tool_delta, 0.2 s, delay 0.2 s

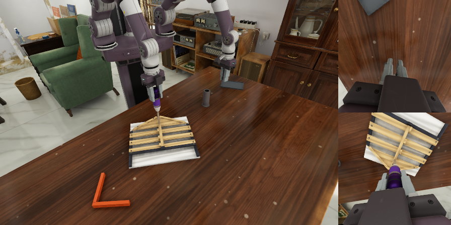R -86 464 697, 3 100 -3, -76 0 -65, 35. L 289 510 922, 1 100 -1, 50 -1 -87, 14. Base. Camera 1423, -3 63 78, 100 5 0

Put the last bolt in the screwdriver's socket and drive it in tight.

R500500501501500500465 B500500500
